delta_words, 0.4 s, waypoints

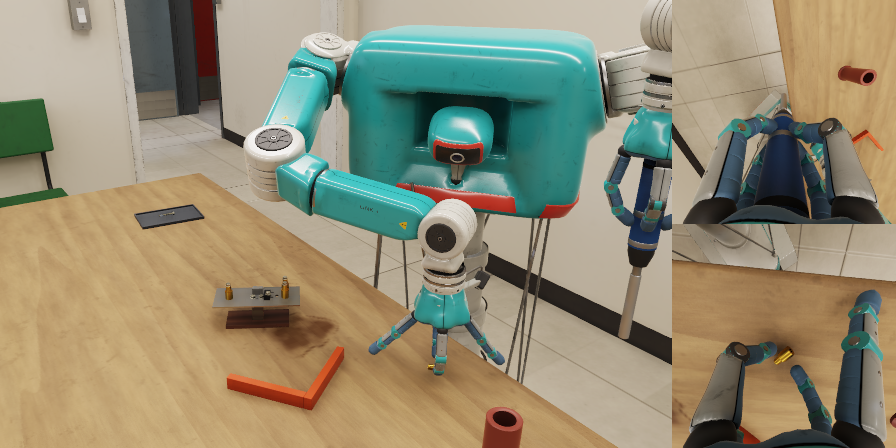R 156 534 760, 1 100 1, -10 1 -99, 26, tips 0 -20 123, 90 0 114, 0 20 123, -96 0 109. L 356 255 638, 0 100 0, -36 0 -93, 22, tips 0 15 120, 18 0 121, 0 -20 122, -17 0 122. Base. Camera 1315, 0 38 92, 100 -1 0

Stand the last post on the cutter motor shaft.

R right 1 down 10 tipaway 0 open 1t500500499i503500497m500500500r499500500 L up 1 close 15t500476483i462501467m500539469r539501466 B500500500
